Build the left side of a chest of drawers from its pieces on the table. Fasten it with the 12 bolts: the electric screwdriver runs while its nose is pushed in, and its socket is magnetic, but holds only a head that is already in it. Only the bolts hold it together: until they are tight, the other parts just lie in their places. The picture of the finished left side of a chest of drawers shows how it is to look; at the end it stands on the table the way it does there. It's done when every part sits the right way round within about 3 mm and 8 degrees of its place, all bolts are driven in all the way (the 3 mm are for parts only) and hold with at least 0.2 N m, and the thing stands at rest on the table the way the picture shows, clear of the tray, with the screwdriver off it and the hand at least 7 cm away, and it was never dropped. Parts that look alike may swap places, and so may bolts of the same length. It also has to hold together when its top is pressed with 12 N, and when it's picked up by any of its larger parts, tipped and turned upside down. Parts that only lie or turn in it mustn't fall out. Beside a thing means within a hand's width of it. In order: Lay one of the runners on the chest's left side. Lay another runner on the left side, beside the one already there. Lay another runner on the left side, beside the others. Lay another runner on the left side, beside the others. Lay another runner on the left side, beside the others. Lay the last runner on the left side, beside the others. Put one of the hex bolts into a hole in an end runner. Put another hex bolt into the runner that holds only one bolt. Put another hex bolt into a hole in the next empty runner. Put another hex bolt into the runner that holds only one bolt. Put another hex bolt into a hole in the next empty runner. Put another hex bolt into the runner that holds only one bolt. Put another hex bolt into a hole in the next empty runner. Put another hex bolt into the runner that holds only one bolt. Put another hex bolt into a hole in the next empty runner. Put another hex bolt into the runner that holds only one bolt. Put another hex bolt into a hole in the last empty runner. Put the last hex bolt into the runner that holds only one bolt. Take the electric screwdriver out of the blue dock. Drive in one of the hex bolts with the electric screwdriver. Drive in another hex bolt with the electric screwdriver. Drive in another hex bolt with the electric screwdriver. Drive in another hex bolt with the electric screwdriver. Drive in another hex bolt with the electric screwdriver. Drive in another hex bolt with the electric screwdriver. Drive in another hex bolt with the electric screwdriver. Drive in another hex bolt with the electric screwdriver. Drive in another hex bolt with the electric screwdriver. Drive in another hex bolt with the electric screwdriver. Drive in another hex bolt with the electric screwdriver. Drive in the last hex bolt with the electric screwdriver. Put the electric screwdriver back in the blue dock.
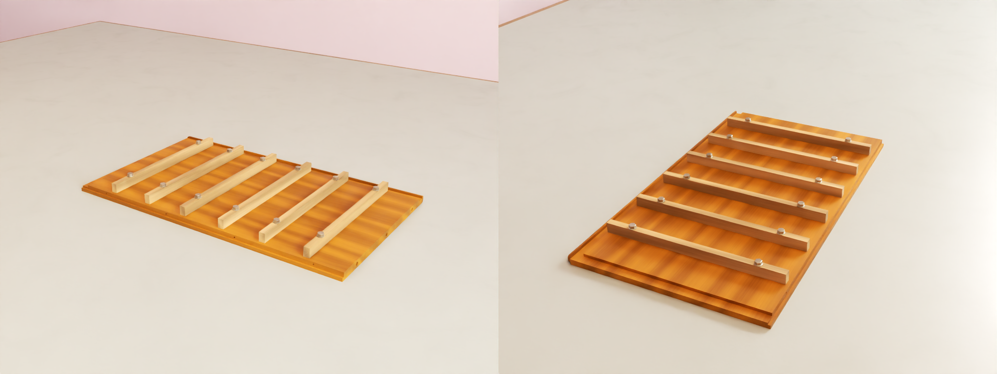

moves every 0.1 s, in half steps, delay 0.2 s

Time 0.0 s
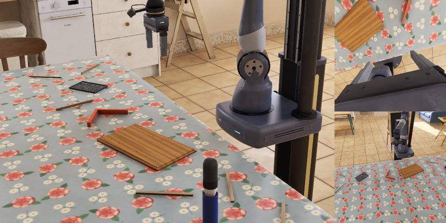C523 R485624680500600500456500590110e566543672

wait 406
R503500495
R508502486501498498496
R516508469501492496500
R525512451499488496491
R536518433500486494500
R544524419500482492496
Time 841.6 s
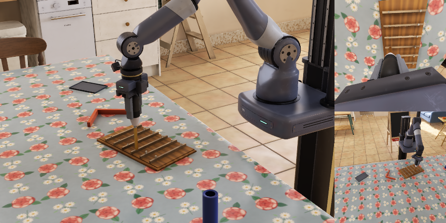C523 R467657611500600500552500585036e532549633

hold
R502532501
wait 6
R502530501
R502522501
R502512501
R502510501
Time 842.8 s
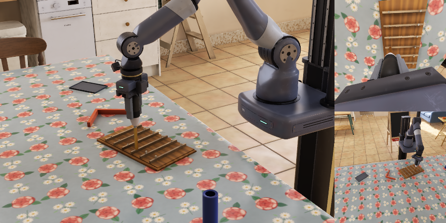C523 R467657611500600500552500585036e532549633

hold
hold
hold
hold
hold
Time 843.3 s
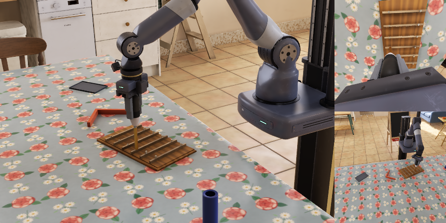C523 R467657611500600501552500585036e532549633

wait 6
R503510503498500501500
R503508505496500501500
R506506510493500504500
R510506515488500507500
R512508518485500509500
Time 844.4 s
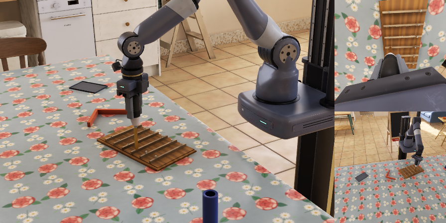C523 R467657611499600499552501585036e532548634

R512508518483500508500
R514508518485500509500
R513510520483500510500
R513512520483500508500
R512512518485500509500
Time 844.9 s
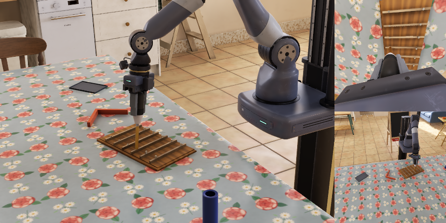C523 R470657615490598485551518584036e537543640

R514512518485500509500
R514512518486500507500
R512514518488500507500
R512514518488500505500
R509512515493500504500
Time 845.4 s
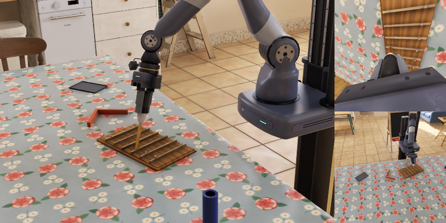C523 R473658621479592467548539579036e540540647

R508508508498500501500
R507498506
R505488503505502497500
R504482493508504494500
R504474478513506491500
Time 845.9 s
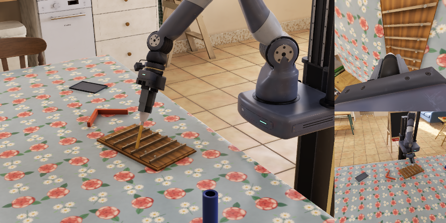C523 R475659623475589461546546576036e541540650

R505476466518510486500
R503478455521512483500
R502480453523514483500
R502482453524514481500
R502486455524514481500
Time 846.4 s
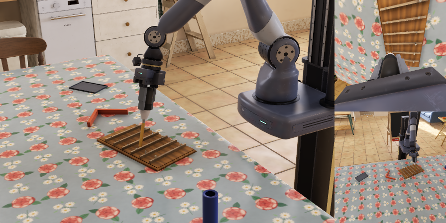C523 R475654616483595475556530578036e544538644

R500488454523514483500
R499492465518510488500
R499498479512506493500
R501500490505504495500
hold
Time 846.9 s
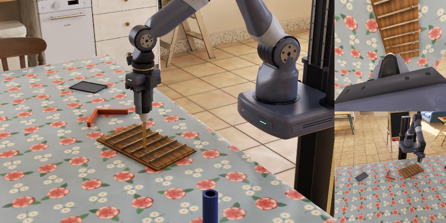C523 R475650604497600498568504574036e540543633

hold
hold
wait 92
R501498502
R501500502
R501504502
